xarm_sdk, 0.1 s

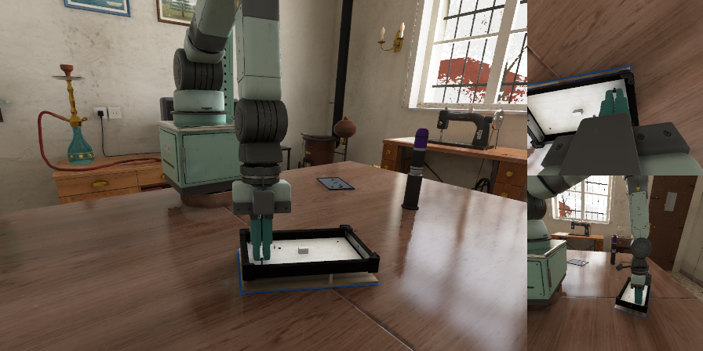R 433 -88 51, 12 -5 -99, -44 -90 -1, 6. Camera 793 -322 307, -81 53 -27, 54 84 2
arm.set_servo_cartesian([432.6, -88.2, 51.4, -179.6, -7.5, -26.1])
arm.set_gripper_position(57)

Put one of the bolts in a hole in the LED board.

arm.set_servo_cartesian([432.6, -88.2, 48.4, -179.6, -7.5, -26.1])
arm.set_gripper_position(52)
